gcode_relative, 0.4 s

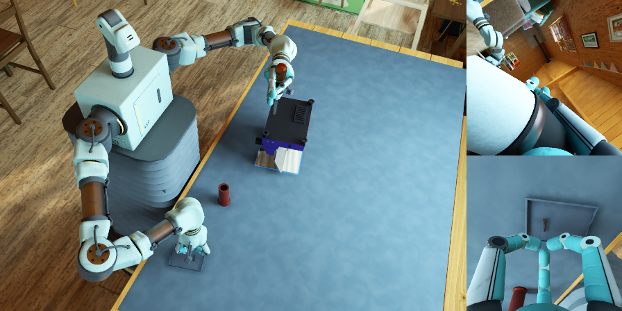R 384 -272 790, 0 0 -100, -98 19 0, 11, tips 0 -13 132, 11 7 132, -12 7 132. L 495 106 1204, 23 -97 0, 97 23 -1, 17, tips 0 -19 141, 12 -13 155, -13 -6 154. Base. Camera 720 -747 2034, -24 57 -79, 92 40 1

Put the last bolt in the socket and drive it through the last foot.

T1 G91 G1 X1.7 Y-8.2 Z-18.4 A0.0 B0.1 C1.0 S11.1
T1 M100 (thumb) 0.0 -2.0 1.6
T1 M100 (index) 2.6 1.6 2.4
T1 M100 (middle) -2.3 0.6 1.9
T2 G91 G1 X0.0 Y0.0 Z0.0 A0.0 B0.0 C0.0 S33.8
T2 M100 (middle) -1.9 -1.1 1.4
